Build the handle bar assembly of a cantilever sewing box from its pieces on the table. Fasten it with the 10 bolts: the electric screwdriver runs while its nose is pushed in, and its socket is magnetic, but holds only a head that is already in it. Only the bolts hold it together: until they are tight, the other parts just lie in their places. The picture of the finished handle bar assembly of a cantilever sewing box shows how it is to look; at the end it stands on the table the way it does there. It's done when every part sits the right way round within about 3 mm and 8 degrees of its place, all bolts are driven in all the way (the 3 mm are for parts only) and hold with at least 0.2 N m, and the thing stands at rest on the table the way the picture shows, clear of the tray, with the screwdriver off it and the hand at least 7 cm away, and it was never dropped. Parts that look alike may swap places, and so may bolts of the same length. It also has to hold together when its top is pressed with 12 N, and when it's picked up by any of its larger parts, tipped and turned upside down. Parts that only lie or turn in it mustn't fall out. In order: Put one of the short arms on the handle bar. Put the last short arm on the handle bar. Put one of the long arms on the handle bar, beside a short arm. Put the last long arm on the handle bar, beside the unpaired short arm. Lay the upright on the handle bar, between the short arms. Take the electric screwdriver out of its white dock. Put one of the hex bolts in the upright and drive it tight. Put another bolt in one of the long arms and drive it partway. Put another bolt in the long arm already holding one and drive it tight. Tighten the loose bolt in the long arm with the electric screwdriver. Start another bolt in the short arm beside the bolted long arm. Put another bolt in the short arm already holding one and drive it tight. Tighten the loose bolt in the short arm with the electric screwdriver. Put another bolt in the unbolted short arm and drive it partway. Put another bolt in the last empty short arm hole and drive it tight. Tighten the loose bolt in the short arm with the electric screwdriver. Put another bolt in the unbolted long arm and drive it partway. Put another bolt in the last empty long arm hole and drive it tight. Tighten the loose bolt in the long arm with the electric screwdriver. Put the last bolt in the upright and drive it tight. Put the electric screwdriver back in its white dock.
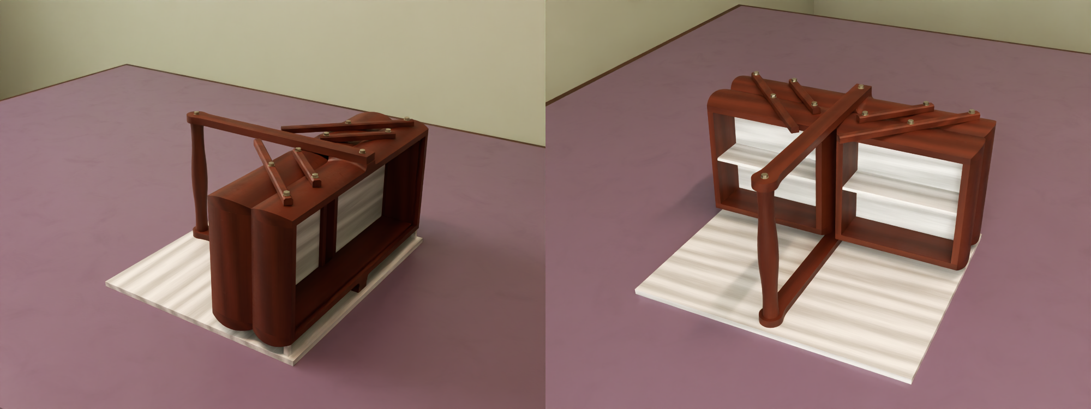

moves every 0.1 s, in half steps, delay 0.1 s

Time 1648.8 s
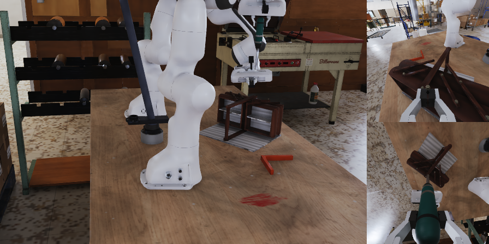C520 R586542679500600500400500504030e519506581 L586612698487521403401508515002e507517756

L498498411491496512500
L497514429495498505500
L497516454
L499510473
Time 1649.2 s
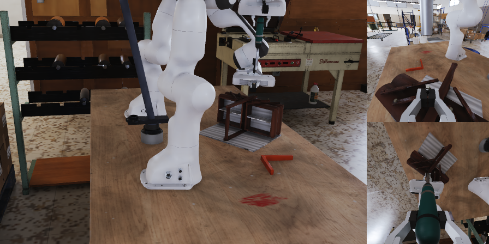C520 R586542679500600500400500504030e519506581 L586611681487513402401500513002e511518754

hold
hold
hold
L500500500
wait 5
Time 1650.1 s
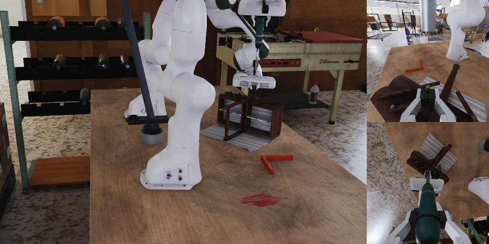C520 R586542679500600500400500504030e519506581 L586612679487514402401500513002e512519753

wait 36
R498502500
R498510500
R500526500
R502544500
R500552500
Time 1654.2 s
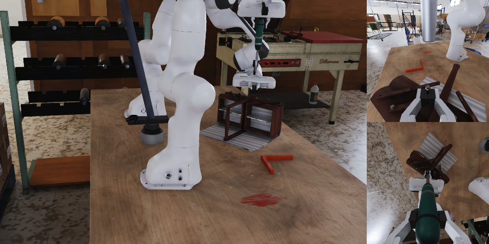C520 R586545679500600500400500504030e519506581 L586612679487514402401500513002e512519753

R498550500
R498538500
R500526500
R500512500
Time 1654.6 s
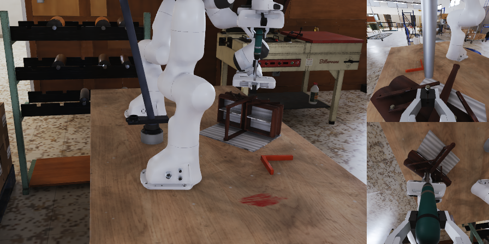C520 R586556679500600500400500504030e518505580 L586612679487514402401500513002e512519753

hold
R500498500
hold
hold
hold
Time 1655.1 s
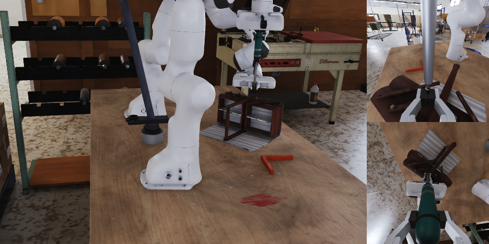C520 R586558679500600500400500504030e518505580 L586612679487514402401500513002e512519753

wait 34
R500500500500506500500
R500506500500520500500
R500512498500532500500
R500512498500536500500
R500508500500538500500
